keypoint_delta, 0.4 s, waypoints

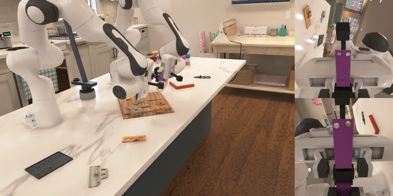R 0 366 1309, 51 0 86, -22 97 13, 16. L 35 373 1314, -51 1 -86, 20 -97 -13, 36. Camera 567, -2 35 94, 100 6 0

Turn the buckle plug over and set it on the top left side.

R500501500503486498497513502 L500500500497516502503484498
